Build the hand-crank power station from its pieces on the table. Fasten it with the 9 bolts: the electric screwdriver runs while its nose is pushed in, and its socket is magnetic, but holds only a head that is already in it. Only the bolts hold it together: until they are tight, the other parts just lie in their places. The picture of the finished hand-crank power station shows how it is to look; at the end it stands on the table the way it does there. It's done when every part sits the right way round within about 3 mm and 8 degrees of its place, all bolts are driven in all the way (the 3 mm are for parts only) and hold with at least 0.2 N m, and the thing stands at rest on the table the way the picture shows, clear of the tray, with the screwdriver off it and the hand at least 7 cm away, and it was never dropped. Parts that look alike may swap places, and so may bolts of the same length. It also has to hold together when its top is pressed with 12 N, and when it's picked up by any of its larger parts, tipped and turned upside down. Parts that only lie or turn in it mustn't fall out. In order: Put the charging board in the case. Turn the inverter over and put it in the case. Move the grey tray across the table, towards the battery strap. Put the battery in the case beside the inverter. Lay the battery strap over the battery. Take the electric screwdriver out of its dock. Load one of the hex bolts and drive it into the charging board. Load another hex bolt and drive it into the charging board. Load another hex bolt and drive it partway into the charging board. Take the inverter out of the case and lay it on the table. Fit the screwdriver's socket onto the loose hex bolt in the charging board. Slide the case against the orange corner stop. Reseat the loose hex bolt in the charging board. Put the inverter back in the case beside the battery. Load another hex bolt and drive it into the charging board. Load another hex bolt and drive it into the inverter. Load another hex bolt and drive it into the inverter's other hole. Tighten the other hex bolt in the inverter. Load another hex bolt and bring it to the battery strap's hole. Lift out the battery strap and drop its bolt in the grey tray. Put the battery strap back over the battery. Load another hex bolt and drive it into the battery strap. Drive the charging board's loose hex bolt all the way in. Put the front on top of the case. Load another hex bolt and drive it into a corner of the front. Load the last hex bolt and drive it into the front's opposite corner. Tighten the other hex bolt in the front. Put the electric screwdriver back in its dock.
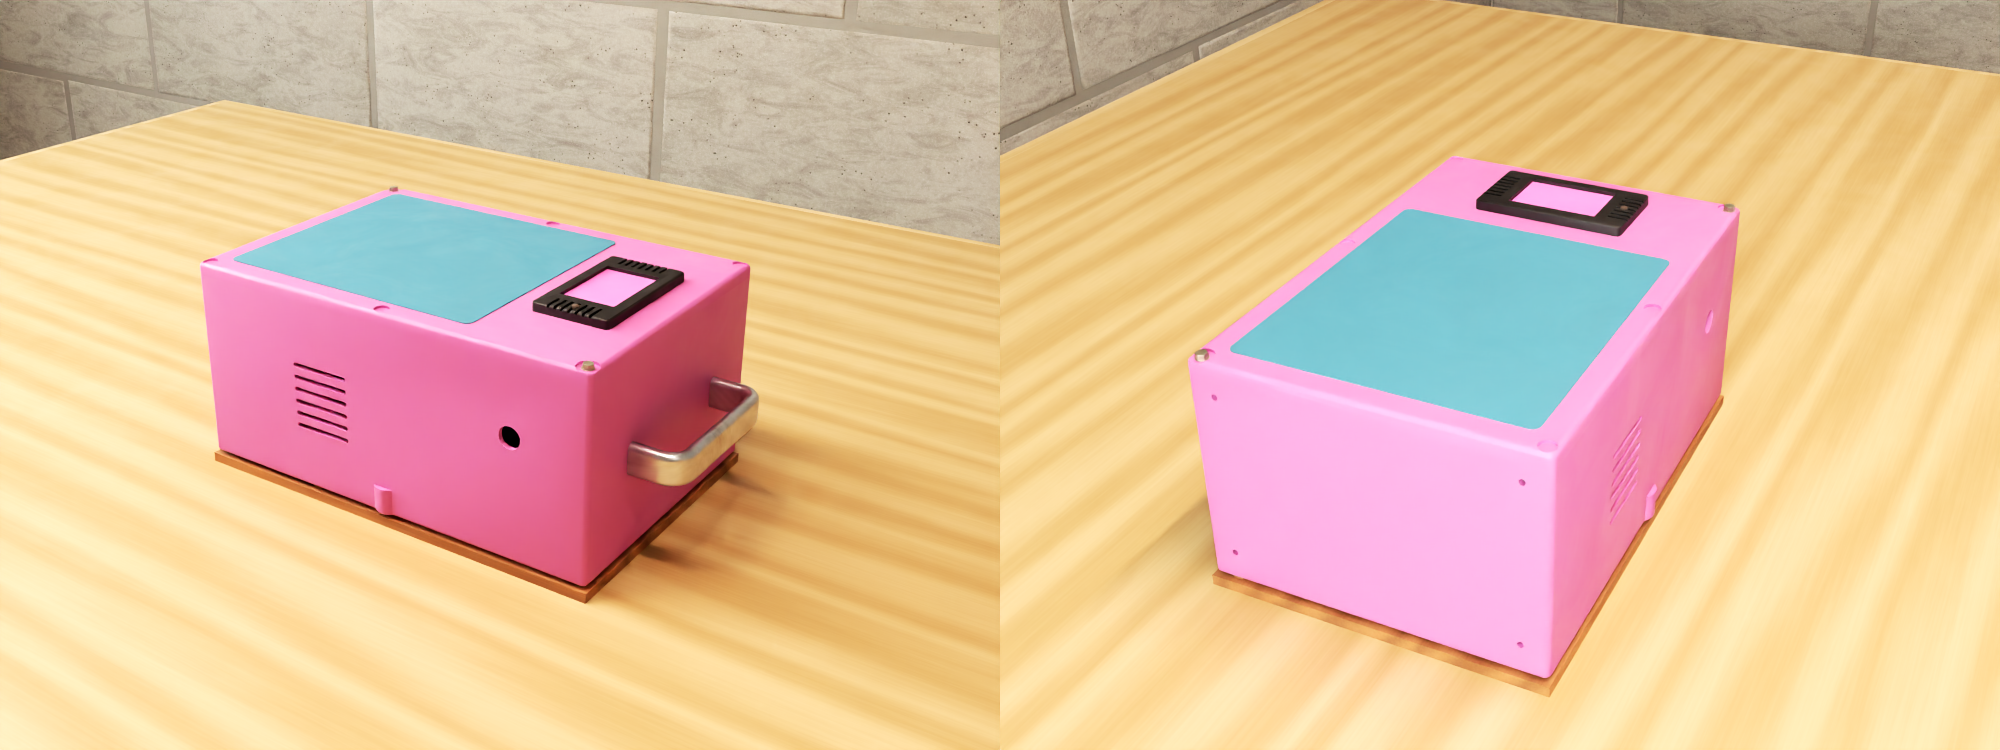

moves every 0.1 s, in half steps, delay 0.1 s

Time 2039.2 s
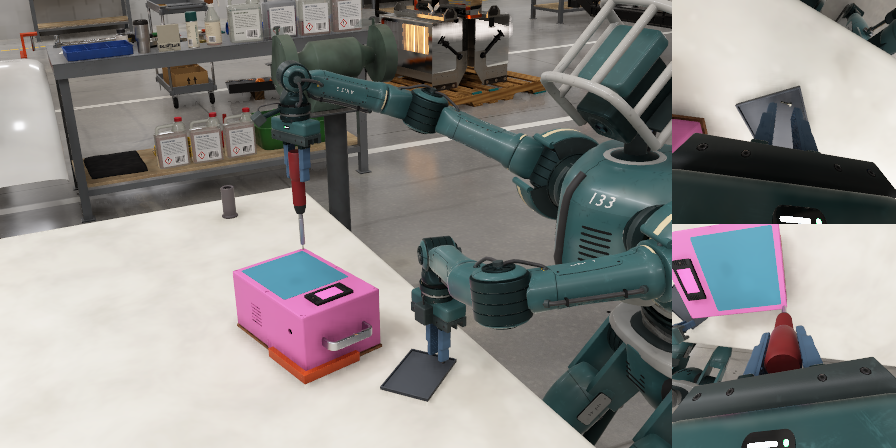C522 R472630644498600498432500573034e543600662 L540700574500600501553500415022e554630502

R500500502
R500504500
R502504500
R500496500
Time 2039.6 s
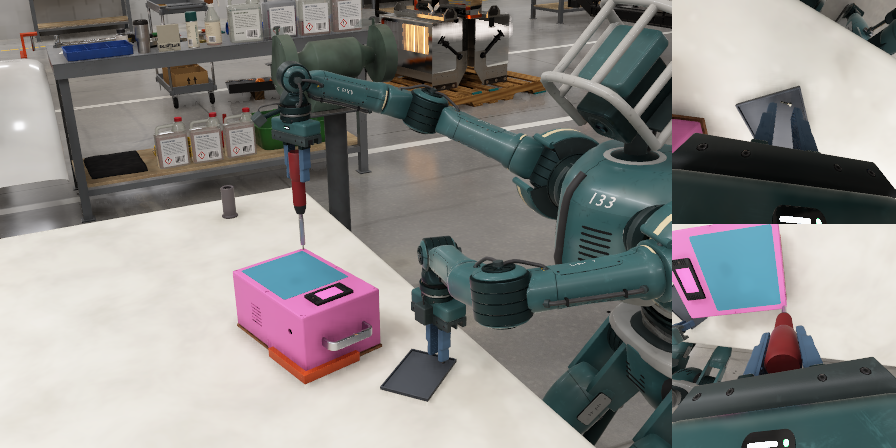C522 R472631645498600498432500573034e543600662 L540700574500600501553500415022e554630502

hold
hold
hold
hold
hold
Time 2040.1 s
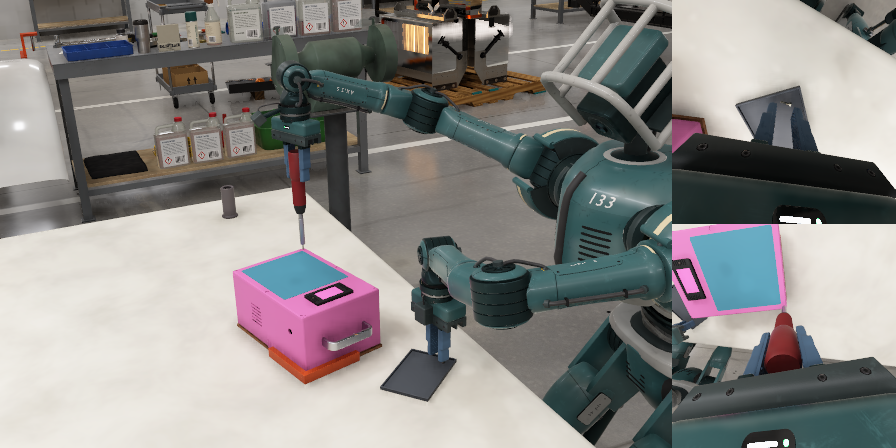C522 R472631645498600498432500573034e543600662 L540700574500600501553500415022e554630502

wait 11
R502496500
R502498500
R502500500
R500504500
R500504500
R500504500
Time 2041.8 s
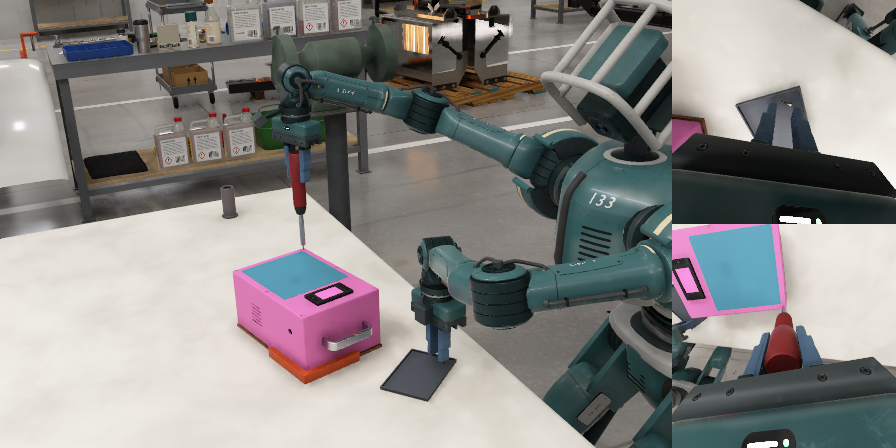C522 R472631645498600498432500573034e543600662 L540700574500600501553500415022e554630502

R500504502
hold
R500502500
R500504500
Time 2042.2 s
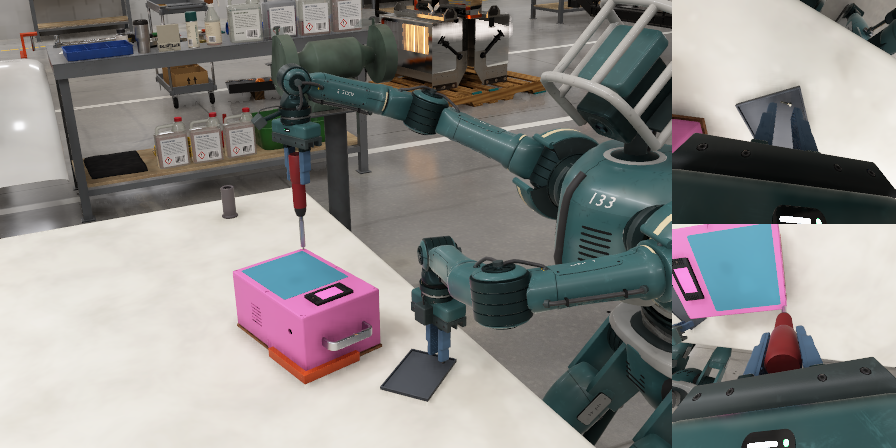C522 R472632645498600497432501573034e543601663 L540700574500600501553500415022e554630502

R500504500
R500498500
hold
hold
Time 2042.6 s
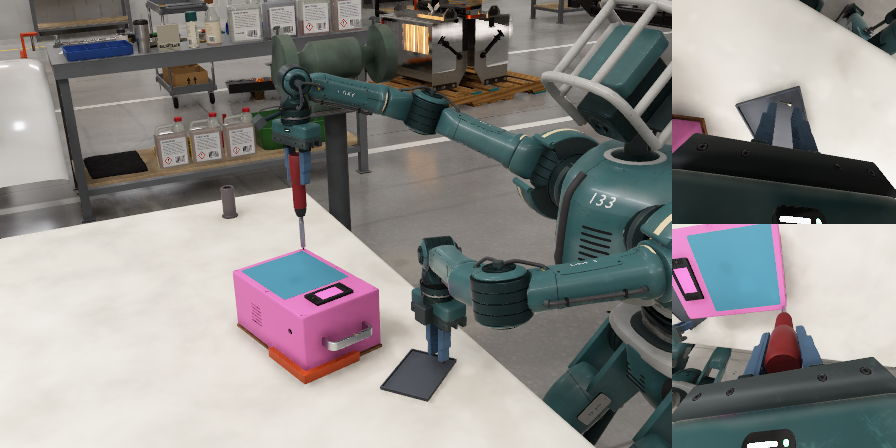C522 R472632645498600497432500573034e543601663 L540700574500600501553500415022e554630502

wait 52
R500500500
R502502500
R502506500
R500508502
R500510502
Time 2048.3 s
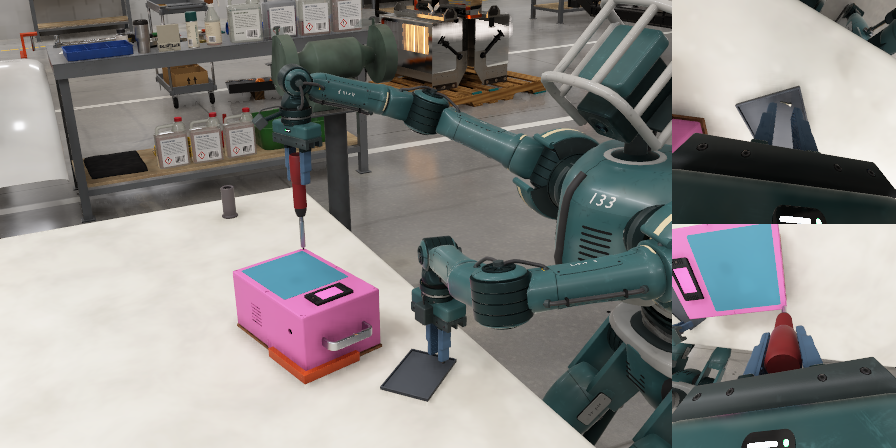C522 R473632645497600498432500573034e543601663 L540700574500600501553500415022e554630502

hold
hold
hold
hold
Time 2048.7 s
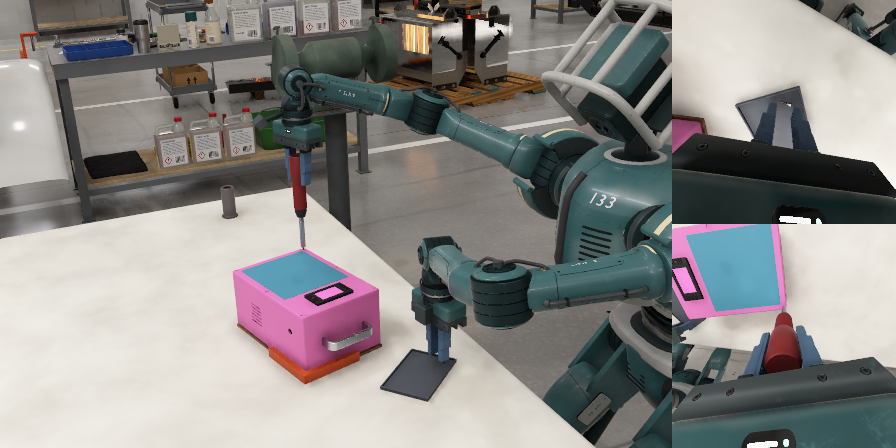C522 R473633645497600497432500573034e543601663 L540700574500600501553500415022e554630502

R500506500
R500502500
R500498500
R500496500
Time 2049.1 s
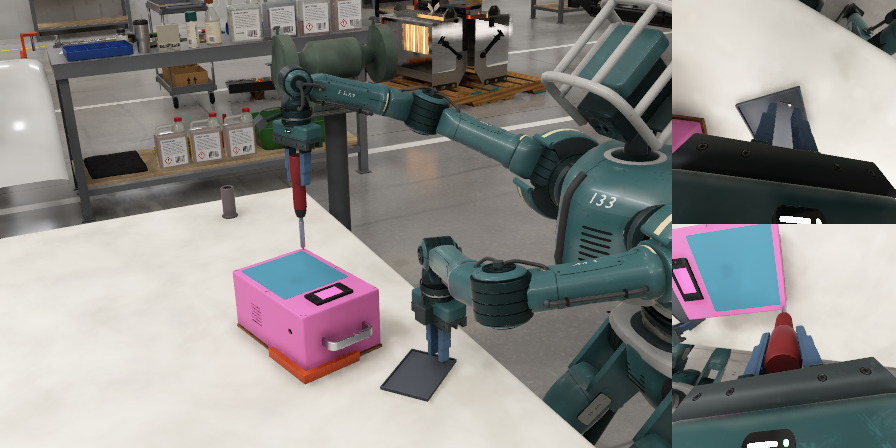C522 R473633645497600498432500573034e543601663 L540700574500600501553500415022e554630502

R500498500500498500500
R502496500
R502496500500500500500
hold
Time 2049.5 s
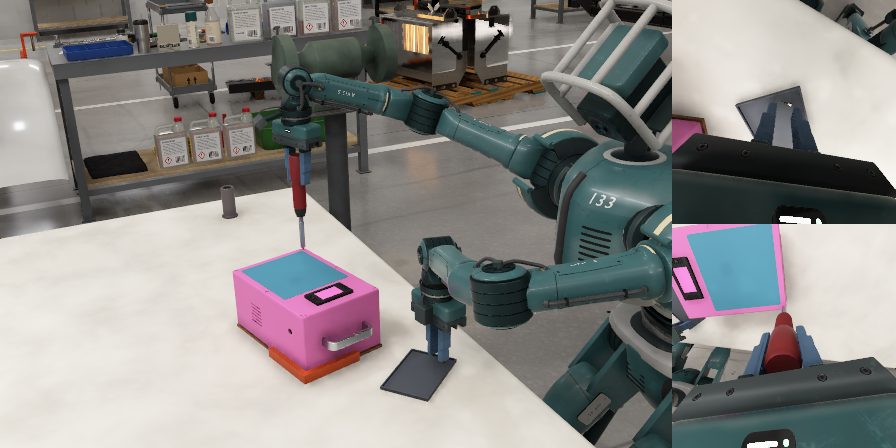C522 R473633645497600498431500573034e543601663 L540700574500600501553500415022e554630502

hold
hold
R500498500
hold
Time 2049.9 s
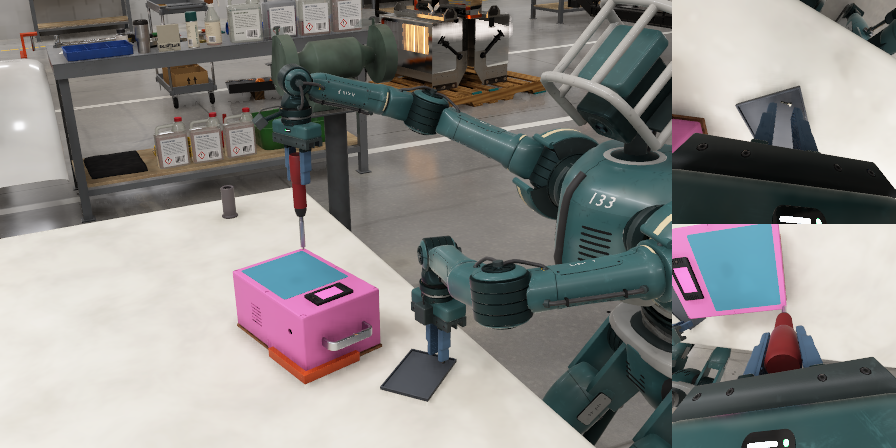C522 R473632645497600497432500573034e543601663 L540700574500600501553500415022e554630502

hold
hold
hold
R500500500
R500502500
R500502500
R500504500
R500498500
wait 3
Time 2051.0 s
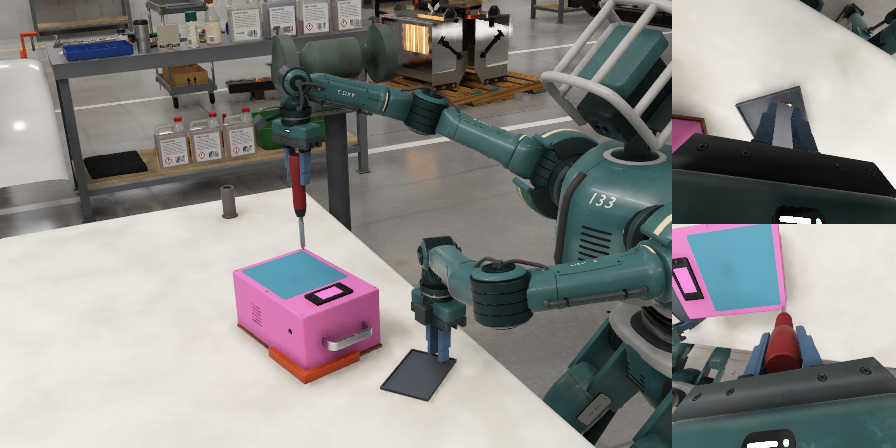C522 R472633645497600497432500573034e543601663 L540700574500600501553500415022e554630502

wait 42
R500502500
R500506500
R498508500
R498510500
hold
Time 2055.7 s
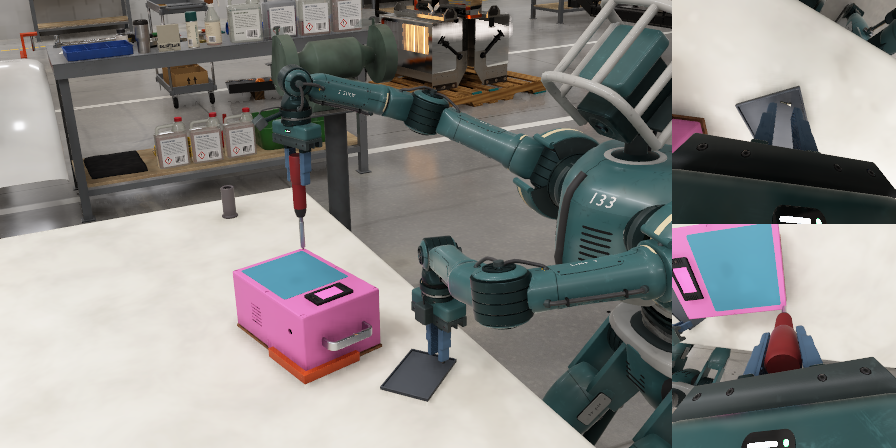C522 R472633645497600498432500573034e543601663 L540700574500600501553500415022e554630502

hold
hold
hold
R500508502
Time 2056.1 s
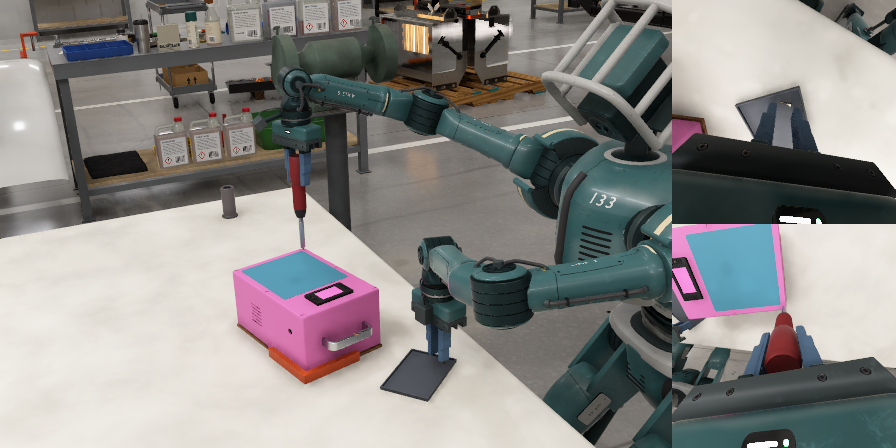C522 R472633645497600498432500573034e543601663 L540700574500600501553500415022e554630502

hold
hold
hold
R498508500
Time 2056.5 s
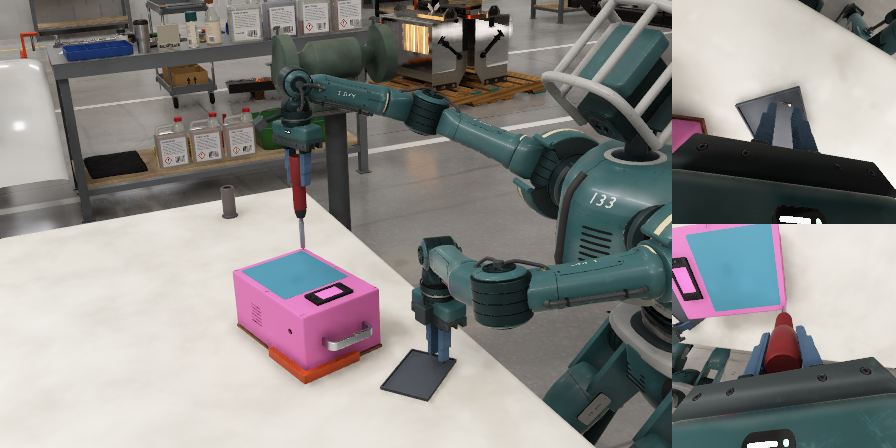C522 R472633645497600498432500573034e543601663 L540700574500600501553500415022e554630502

hold
hold
hold
hold
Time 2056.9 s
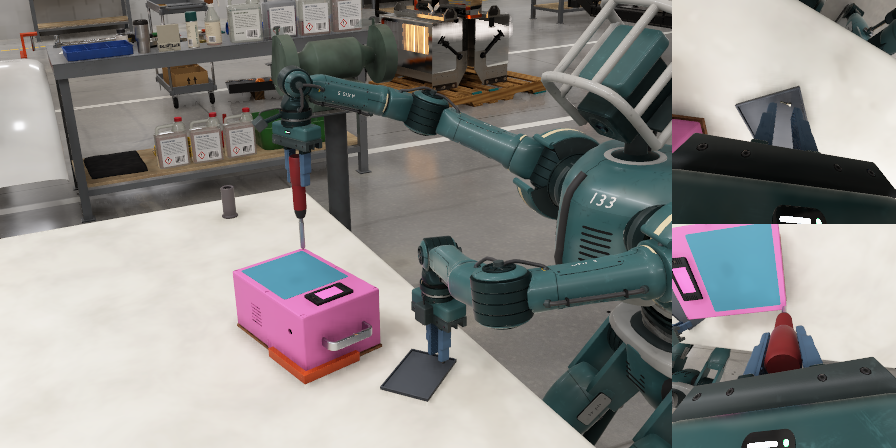C522 R472633645497600498432500573034e543602663 L540700574500600501553500415022e554630502

hold
R498508500
hold
hold
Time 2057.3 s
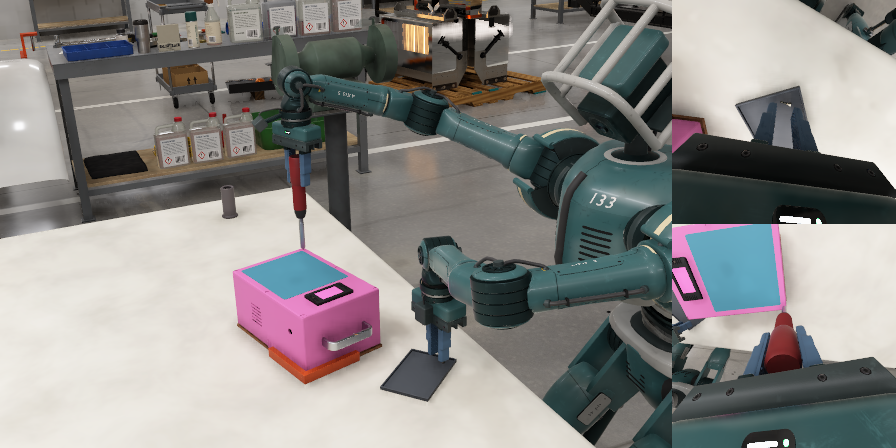C522 R472633645497600498432500573034e543602663 L540700574500600501553500415022e554630502

R500508502
hold
hold
Re490534500
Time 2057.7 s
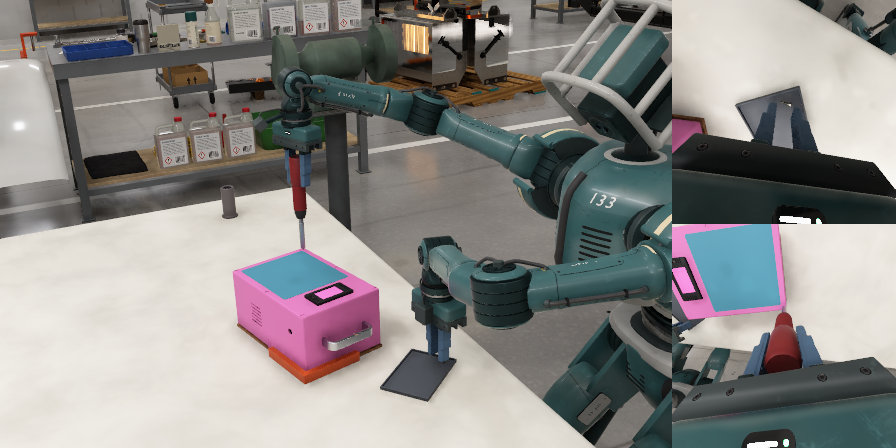C522 R472634645497600498432500573034e543602663 L540700574500600501553500415022e554630502

hold
hold
hold
R500504500
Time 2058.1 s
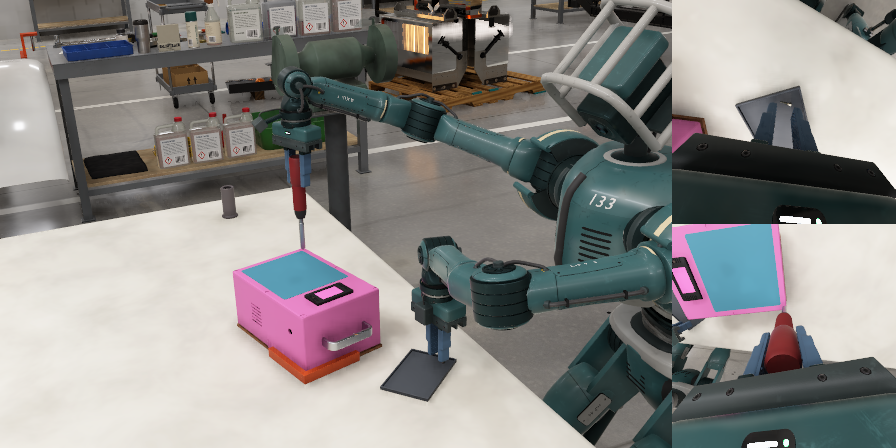C522 R472634645497600498432500573034e542606663 L540700574500600501553500415022e554630501

R498502500
R498500500
R500500500
R500500502500498502500
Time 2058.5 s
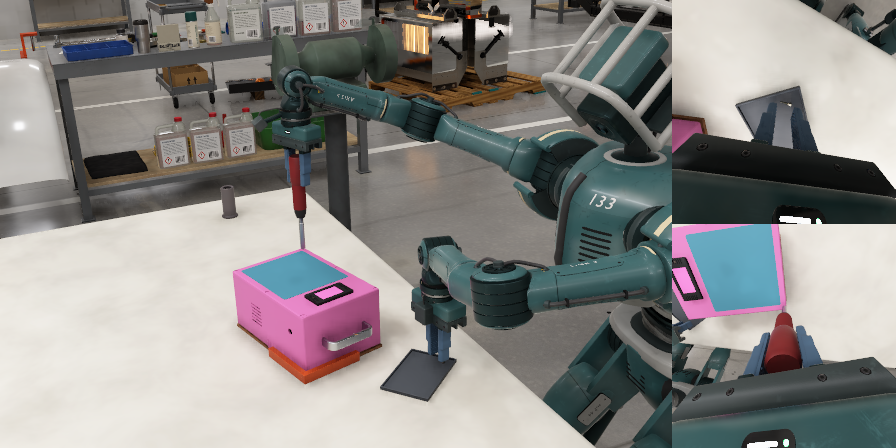C522 R472633645497600498432500573034e542605663 L540700574500600501553500415022e554630501

R500498502
hold
hold
hold
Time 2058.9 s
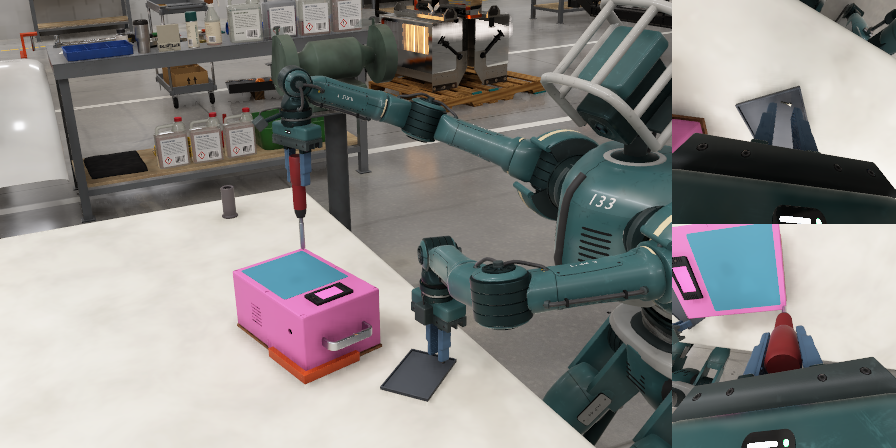C522 R472633645497600497431500572034e542605663 L540700574500600501553500415022e554630501

hold
hold
hold
hold
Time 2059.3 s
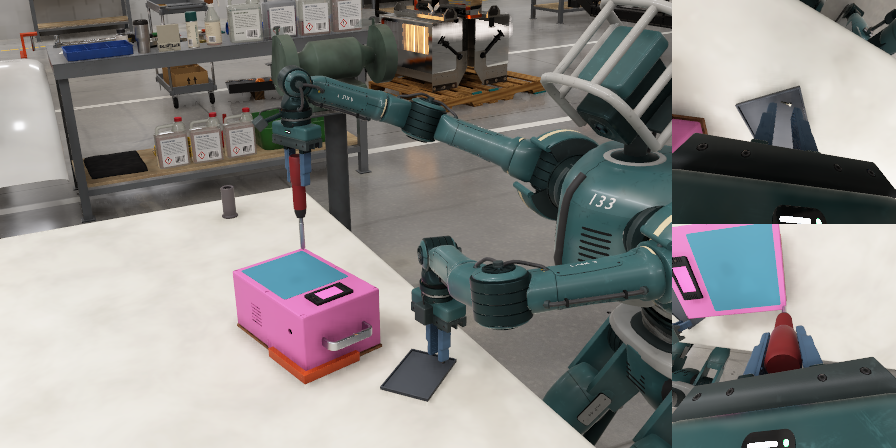C522 R472633645497600497431500572034e542605663 L540700574500600501553500415022e554630501

hold
hold
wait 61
L500504500500498500500
L500508500500494500500
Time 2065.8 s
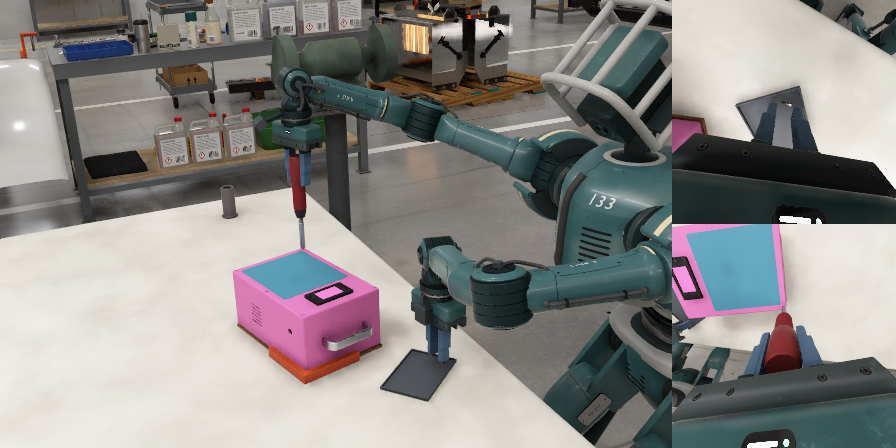C522 R472633645497600497431500572034e542605663 L540700574500600501553500415022e554630501

L500512498500492500500
L500512498500492500500
L500512498
L500512500500496502500
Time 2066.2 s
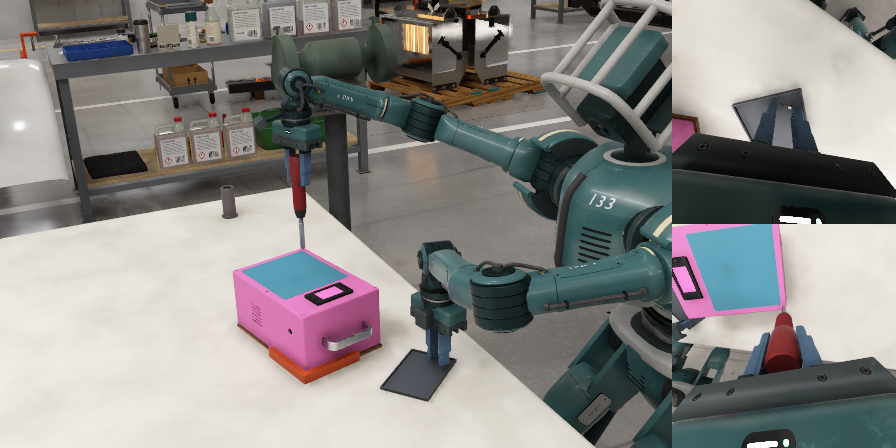C522 R472633645497600497431500572034e542605663 L540702574500600500558500419022e554632502

L500510500
L502506500500500500496
hold
hold
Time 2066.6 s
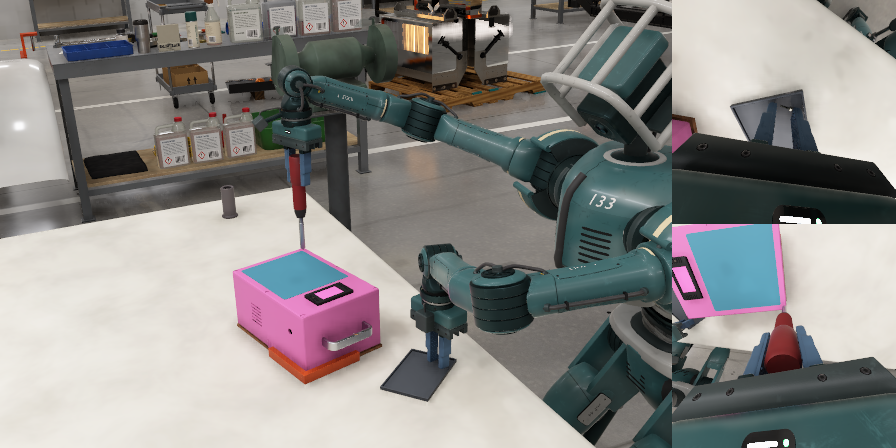C522 R472633645497600497431500572034e542605663 L540704574500600501559501419022e554632502

hold
hold
L500504500500500500496
hold
